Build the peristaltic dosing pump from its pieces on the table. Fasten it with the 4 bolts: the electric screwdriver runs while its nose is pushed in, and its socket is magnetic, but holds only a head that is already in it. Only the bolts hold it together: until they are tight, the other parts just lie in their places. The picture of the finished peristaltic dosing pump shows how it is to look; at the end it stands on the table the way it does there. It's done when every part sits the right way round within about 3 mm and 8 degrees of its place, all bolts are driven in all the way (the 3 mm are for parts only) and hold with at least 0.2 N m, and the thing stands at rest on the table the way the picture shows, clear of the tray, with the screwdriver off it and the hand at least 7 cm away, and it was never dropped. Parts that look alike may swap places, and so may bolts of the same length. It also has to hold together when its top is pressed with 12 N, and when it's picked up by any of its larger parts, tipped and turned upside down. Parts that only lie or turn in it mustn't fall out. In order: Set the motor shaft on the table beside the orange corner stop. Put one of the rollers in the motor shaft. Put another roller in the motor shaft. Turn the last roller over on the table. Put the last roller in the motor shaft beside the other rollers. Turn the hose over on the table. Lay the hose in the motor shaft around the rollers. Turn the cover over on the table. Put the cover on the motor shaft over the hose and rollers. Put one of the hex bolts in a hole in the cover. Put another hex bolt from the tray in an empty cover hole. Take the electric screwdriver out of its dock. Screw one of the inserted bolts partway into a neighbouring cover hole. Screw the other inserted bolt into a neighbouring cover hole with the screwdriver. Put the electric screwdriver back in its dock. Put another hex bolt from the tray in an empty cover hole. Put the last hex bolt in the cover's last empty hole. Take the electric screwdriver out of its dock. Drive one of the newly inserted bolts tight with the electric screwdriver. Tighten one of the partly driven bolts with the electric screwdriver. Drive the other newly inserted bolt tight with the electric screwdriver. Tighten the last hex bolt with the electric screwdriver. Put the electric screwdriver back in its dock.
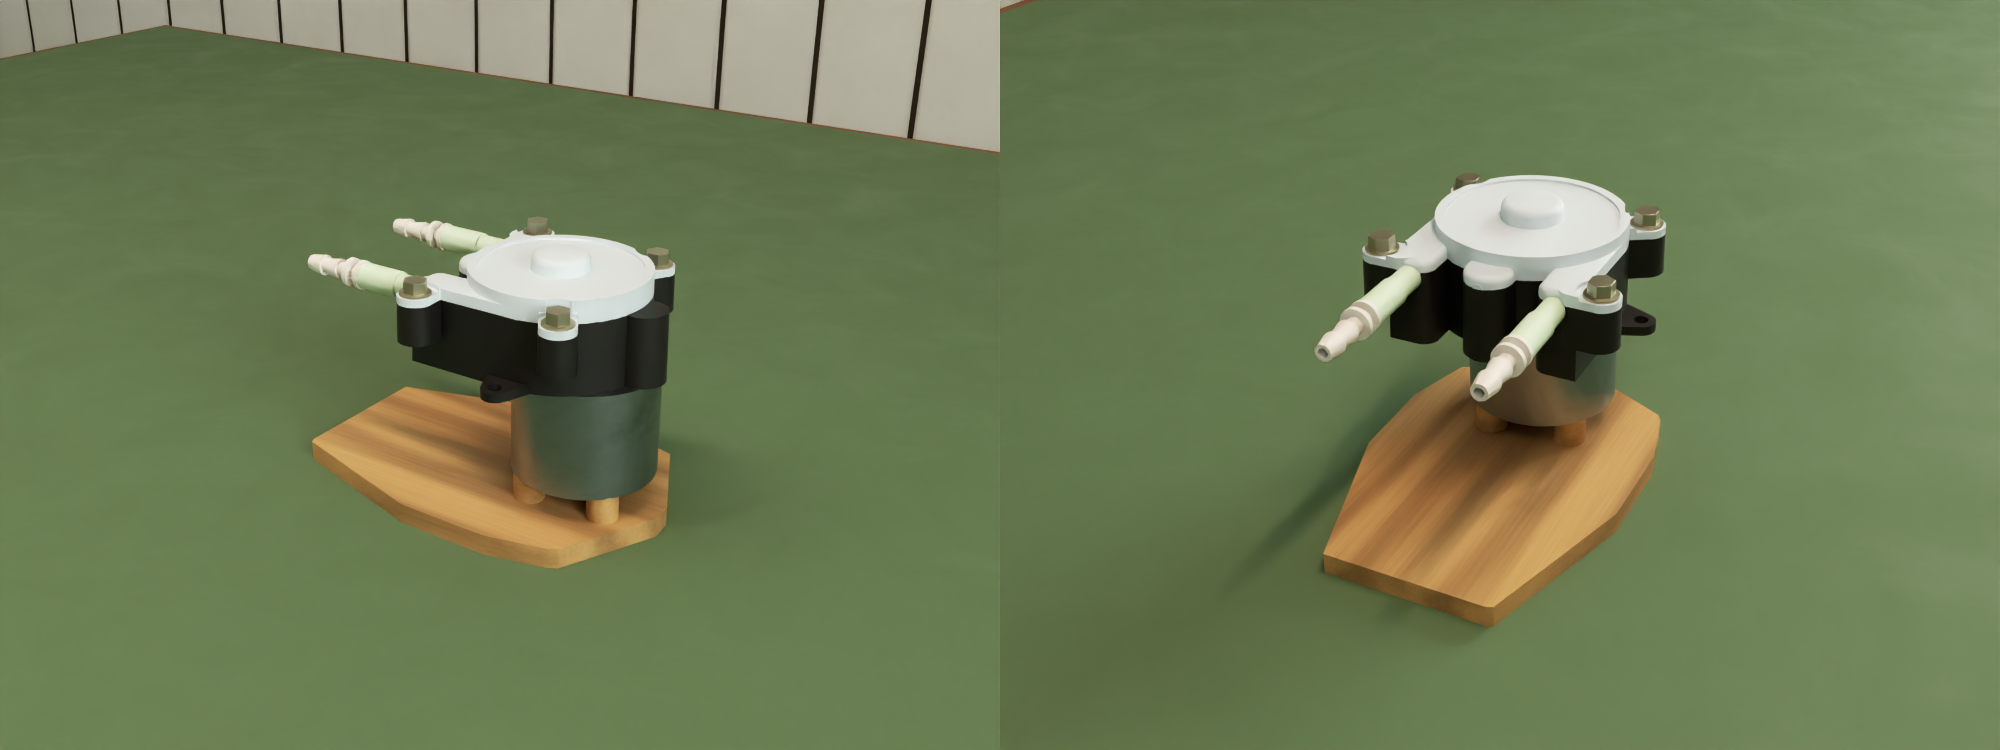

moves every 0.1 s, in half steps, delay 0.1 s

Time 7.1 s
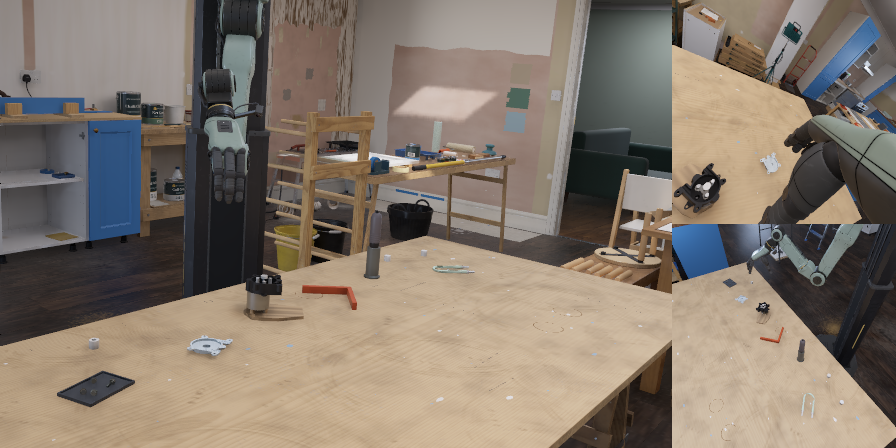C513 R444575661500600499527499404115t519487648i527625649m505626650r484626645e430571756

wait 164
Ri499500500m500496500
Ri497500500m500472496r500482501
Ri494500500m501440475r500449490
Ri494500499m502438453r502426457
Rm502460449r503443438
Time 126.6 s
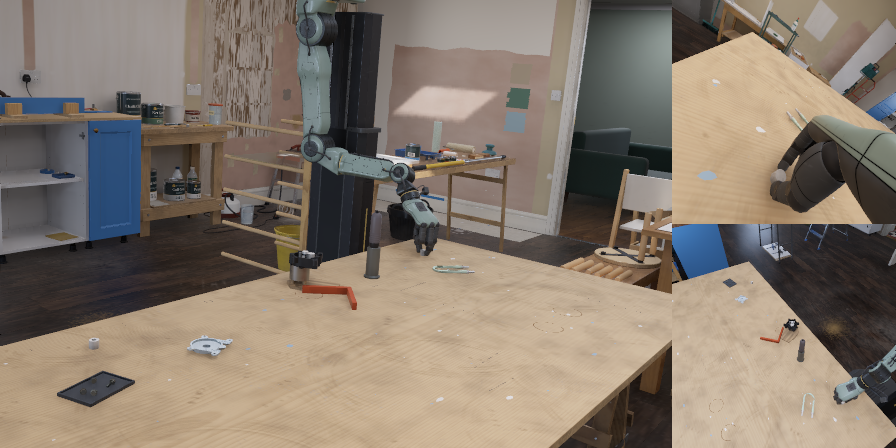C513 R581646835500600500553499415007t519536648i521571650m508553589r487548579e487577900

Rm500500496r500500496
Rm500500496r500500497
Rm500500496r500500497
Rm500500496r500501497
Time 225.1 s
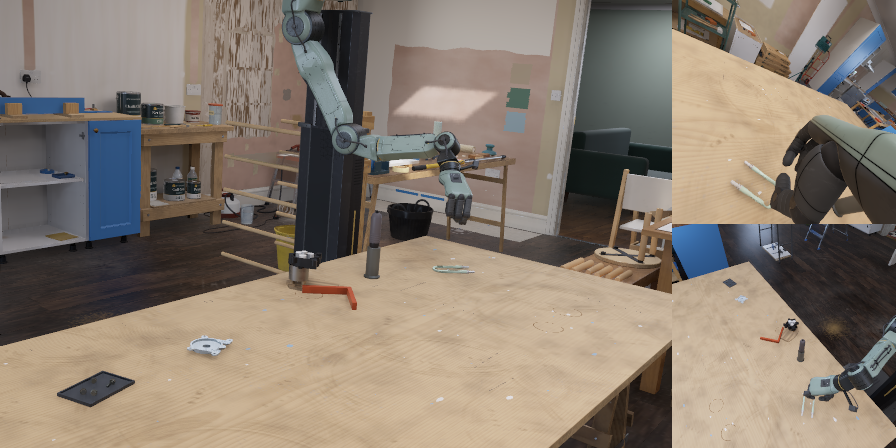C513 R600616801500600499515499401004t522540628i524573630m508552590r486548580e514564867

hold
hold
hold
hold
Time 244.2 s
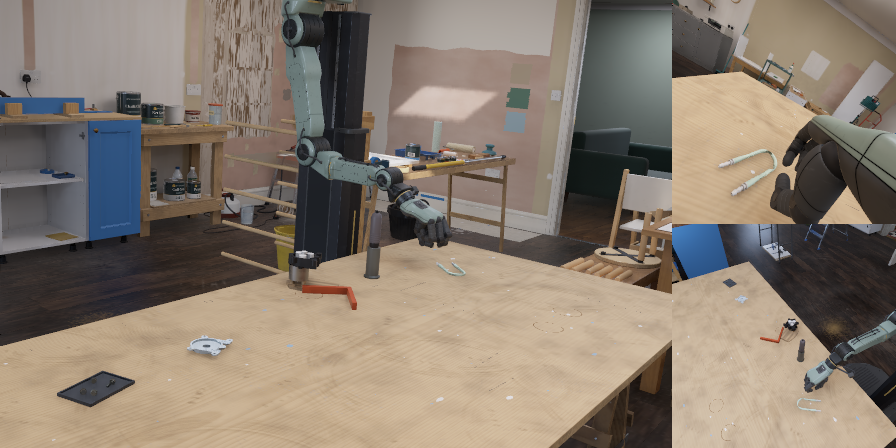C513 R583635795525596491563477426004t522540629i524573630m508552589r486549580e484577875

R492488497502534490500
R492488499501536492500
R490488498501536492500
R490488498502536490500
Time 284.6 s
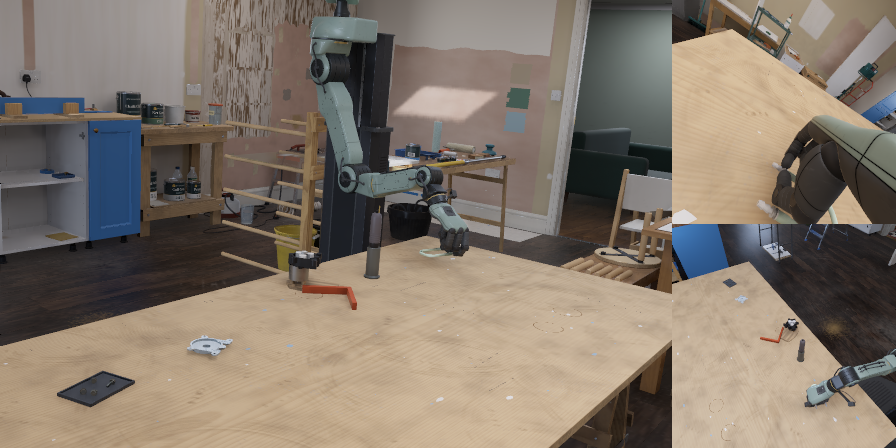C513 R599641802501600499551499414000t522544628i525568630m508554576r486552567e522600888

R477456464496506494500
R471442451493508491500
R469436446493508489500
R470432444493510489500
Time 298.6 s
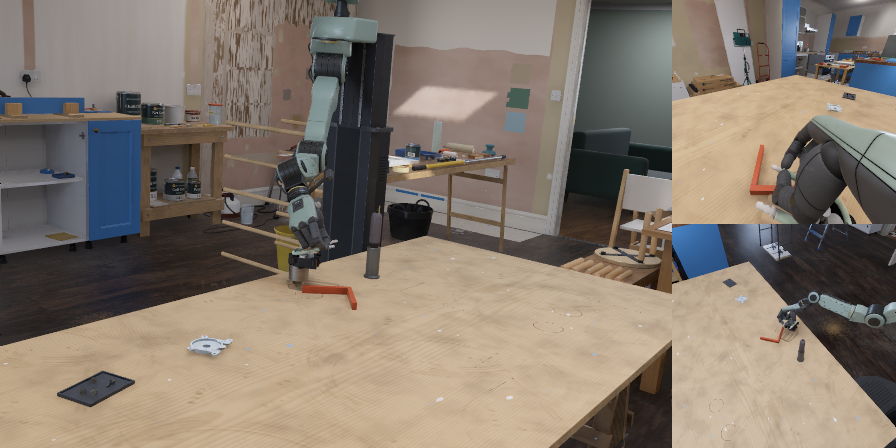C513 R501624725553584489479500402000t522544628i525567631m508554576r486552567e484578846

R507504494
R508504495
R507506494499502502500t501506498
R504508495500502504500
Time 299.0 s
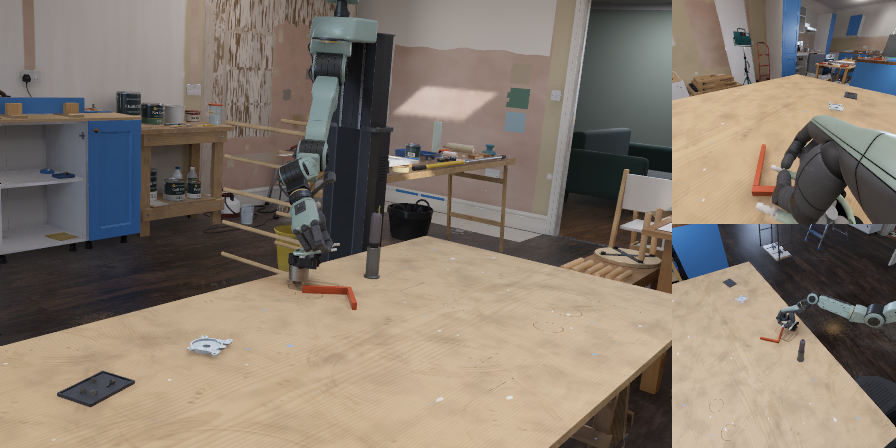C513 R502625723553584489479500402000t523544628i525567631m508554576r486552567e484577845

R503506497500500504500t501505498
R504506501500500504500
R505506504500500504500
R503506503500500504500
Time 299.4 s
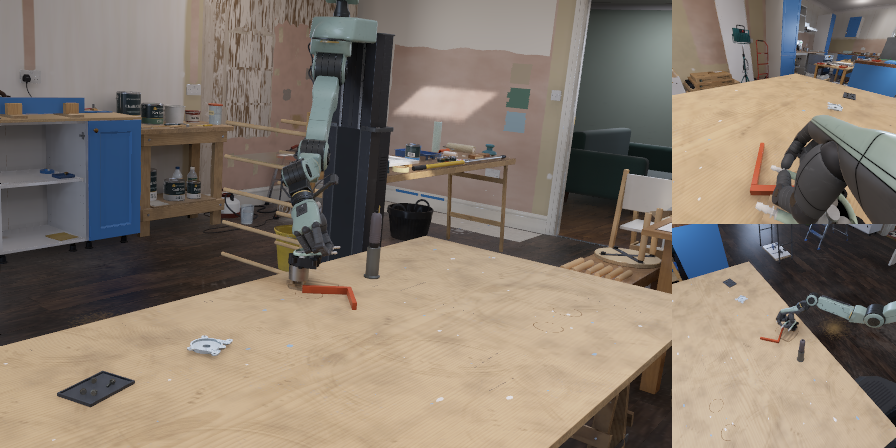C513 R503627723550586489479500402000t522544629i525567631m508554576r486552567e485576845

R503504499500500504500
R501504496500500504500
R501504496500500504500t502506497
R501504496500500504500
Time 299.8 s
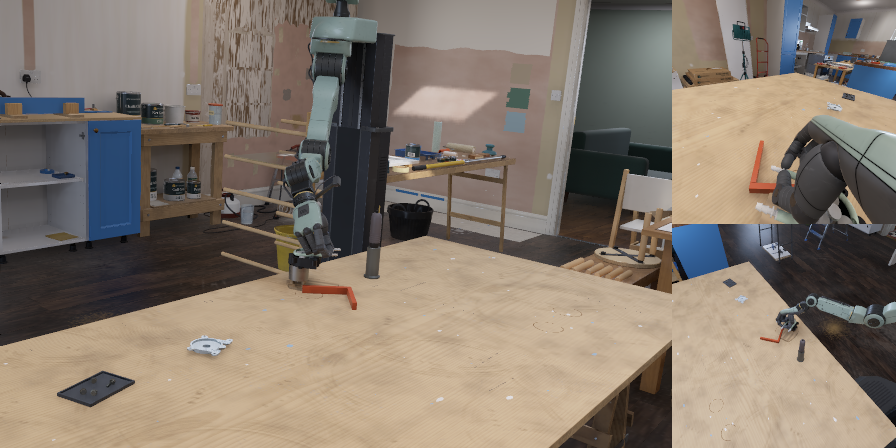C513 R503628723547588489479499402000t522544629i525567631m508554576r486552567e486576845

R503504499500500504500
R502504501500500504500
R503504503500500504500
R503504503500500504500t501505498
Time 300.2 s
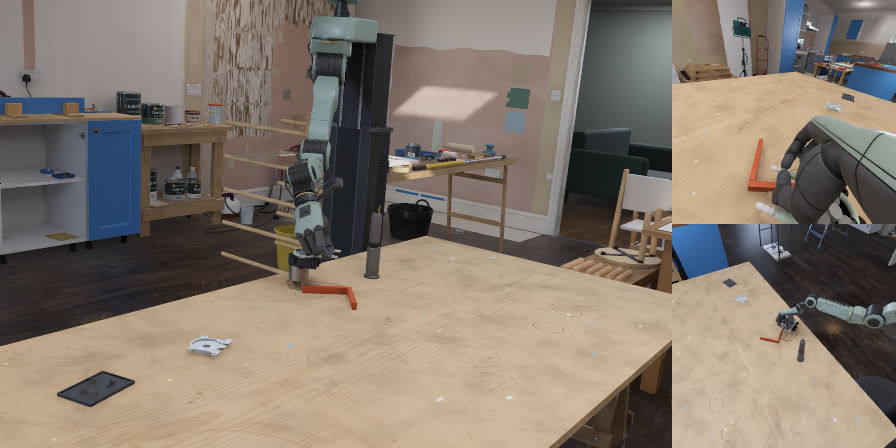C513 R503629723544589490479499402000t523544629i525567631m508554576r486552567e487576844

R502506501502500505500
R501506498502500505500
R499504497500500504500
R500504500500500504500
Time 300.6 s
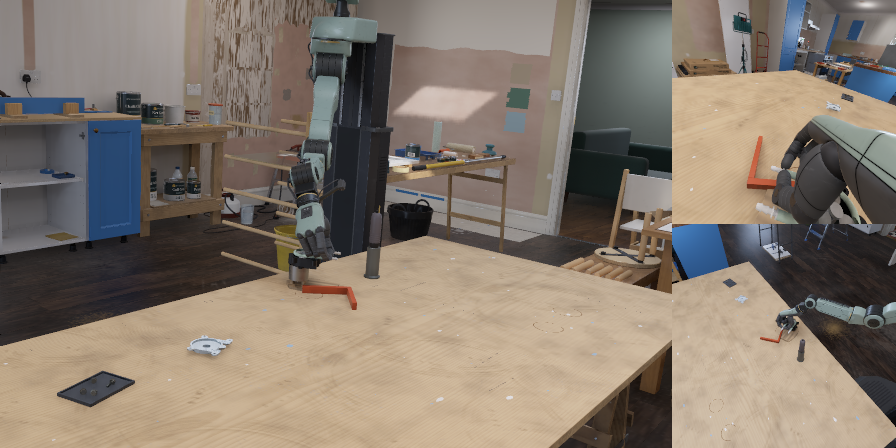C513 R503630723541591491479499402000t523544629i525567631m508554576r486552567e488576844

R499504502500500504500t501506497
R499504502500500504500
hold
hold
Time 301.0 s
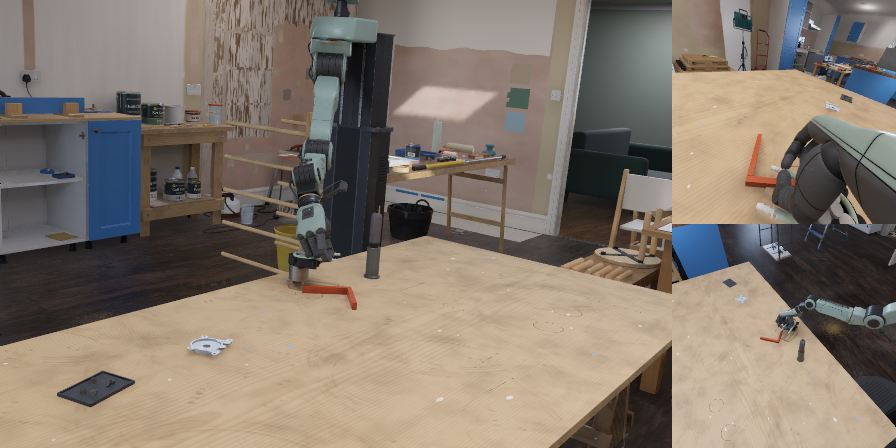C513 R503631723538592491479499402000t523544629i525567631m508554576r486552567e488576844

R498500499
hold
hold
R500500500
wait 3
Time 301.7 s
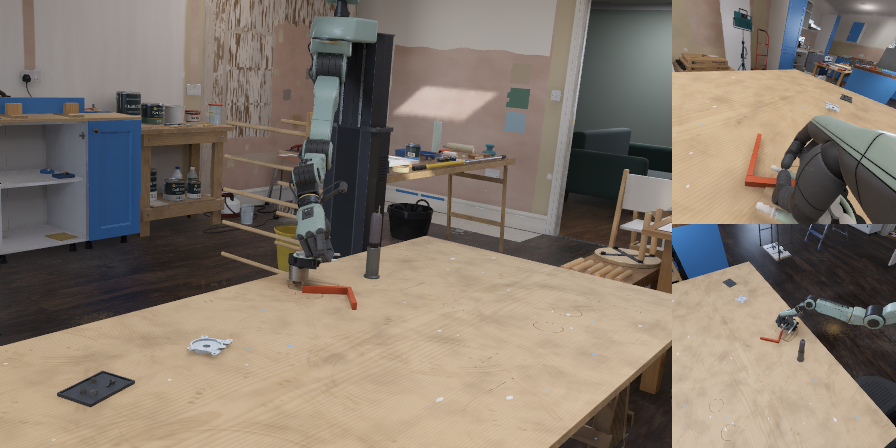C513 R503631723538592491479499402000t523544629i525567631m508554576r486552567e488576844

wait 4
Rt501505498i501495498
Rt500502499i500498499
Rt500499500i500501500
hold
Rt500499500i500501500
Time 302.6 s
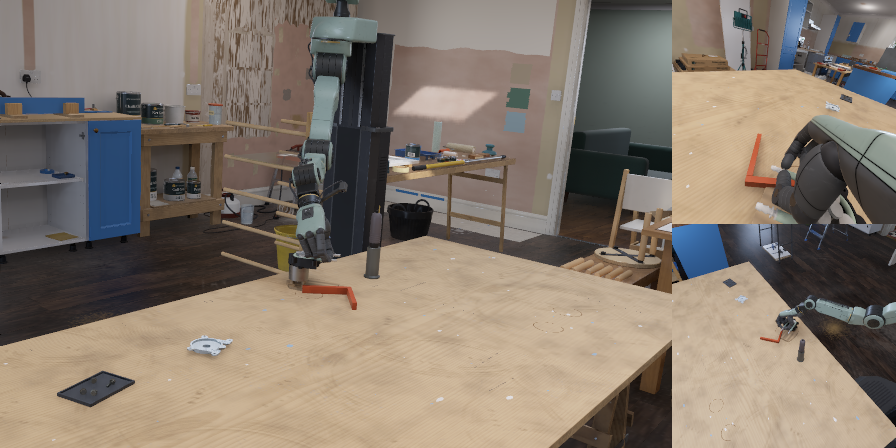C513 R503631723538592491479499402000t523544629i525568631m508554576r486552567e488576844

Rt500499500i500501500
Rt500497500i499504500m500499506r500498505
Rt500498500m500498509r500497508
Rm500499510r500497508
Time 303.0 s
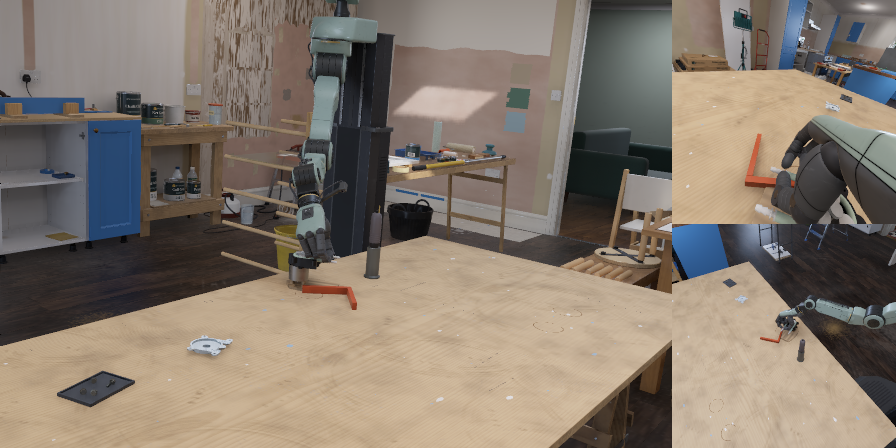C513 R503631723538592491479499402001t522542629i524570631m508553579r486550569e488576844

Rm500500504r500499507
Rm500500503r500500505
Rm500500503
Rr500500502
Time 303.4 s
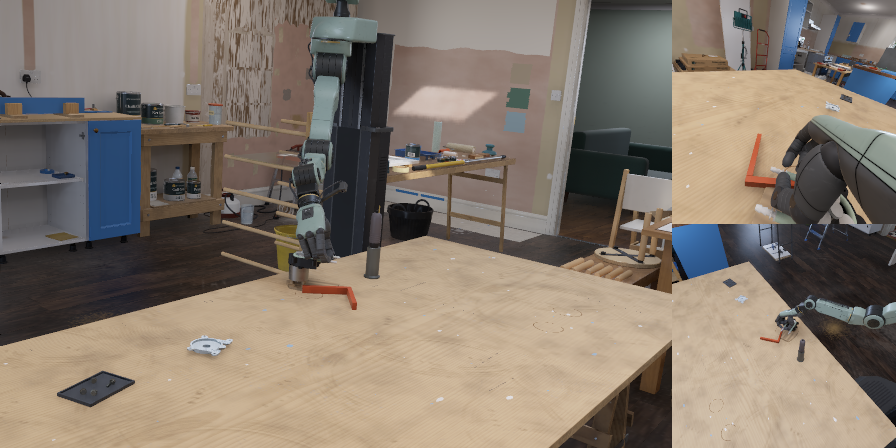C513 R503631723538592491479499402002t522541629i524572631m508552586r486548578e488576844

Rm500500503
Rm500501502
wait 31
R500496500
R500480500
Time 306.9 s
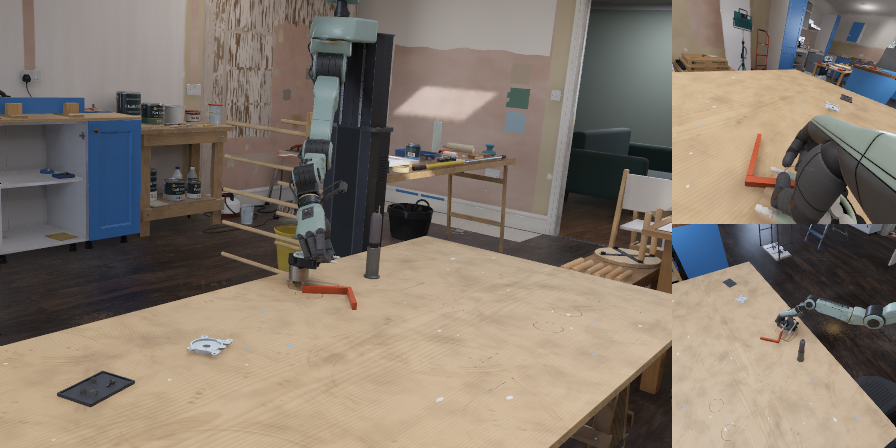C513 R503631723538592491479499402002t522541629i524572631m508553590r486548580e488576844

R500466500
R500458500
R499462502
R500478500
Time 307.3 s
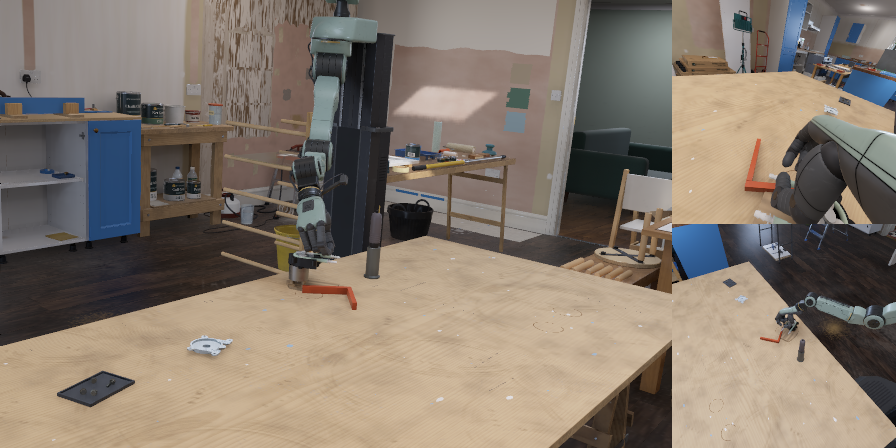C513 R503625723538592491479499402002t522541629i524572631m508553590r486548580e489576844

R500494500
hold
hold
hold
Rt500495506i498506508
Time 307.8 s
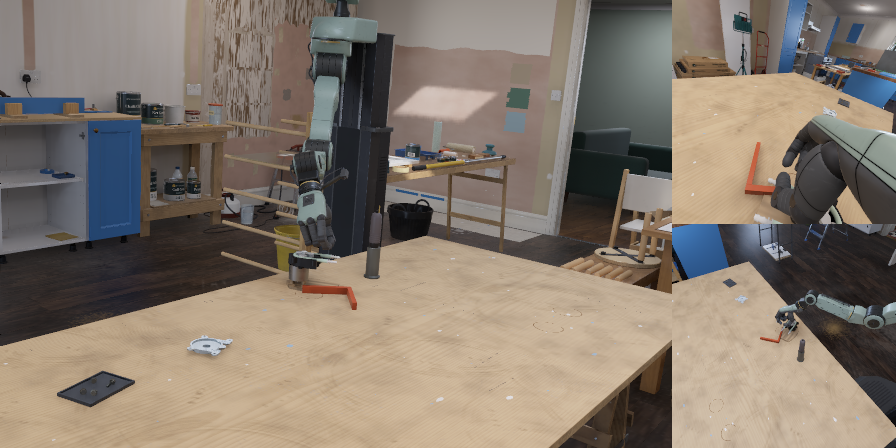C513 R503622723538592491479499402002t522541629i524572631m508553590r486548580e489576844

Rt500480517i496523518
Rt501460520i495542518
Rt498457513i497543508
Rt499466503i500526500
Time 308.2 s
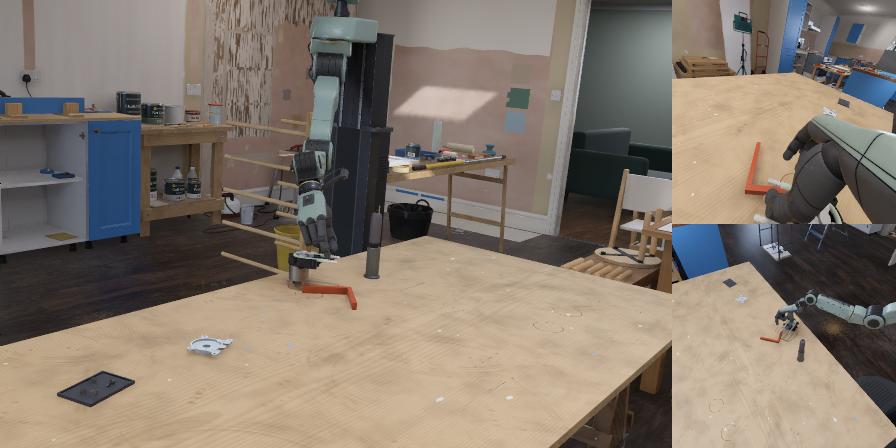C513 R503622723538592491479499402047t523513648i519606651m508553590r486548580e488576844

Rt497482498i501512498
hold
hold
Ri500501500
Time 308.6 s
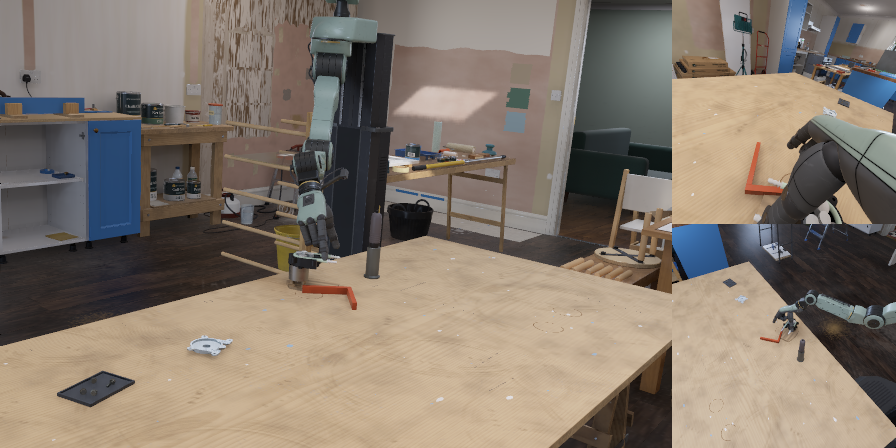C513 R503622723538592491479499402082t520487648i519625648m508553590r486548580e488576844

R499500502t500502501i500498501
R497498503501500503500
R494498504502500507500t500504501i500497501
R493496506501498509500t500505501i500496501
R491496507501498509500t500507502i500491503m500500499r500500499
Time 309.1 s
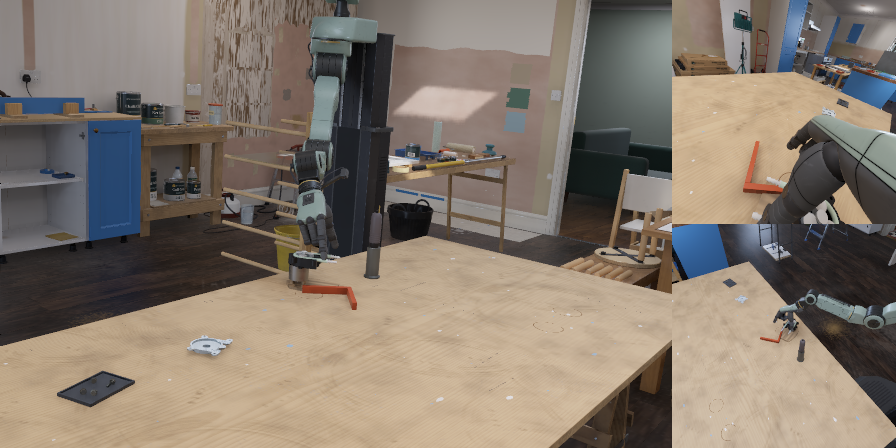C513 R502622724536593491479499402080t520489648i519623649m508553590r486548580e489576844

R491496507503500510500t500516504i501481504m500499496r500500497
R491498507502500511500t500519503i501479503r500500496
R491496507502500511500t500524502i501475501m500500496
R490496509503500510500t500512501i500491500m500500496r500500497
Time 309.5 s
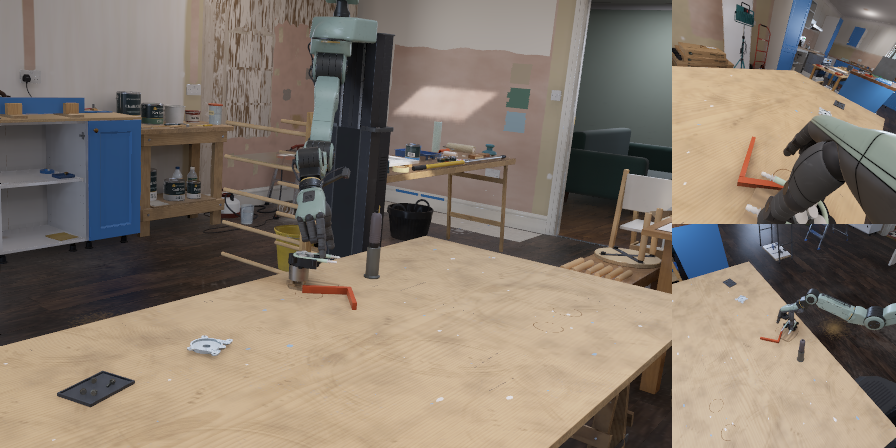C513 R500621725528596493479499402054t520504652i520602654m508552587r486548577e489577845

R490496509503498510500t500516499i500489497m500500496r500500497
R490496509502498511500t500509499i500498498m500499498
R491496507502500511500t500501498i500507498m500500502r500500501
R493496508502500511500t500494498i499510498m500500506r500500505
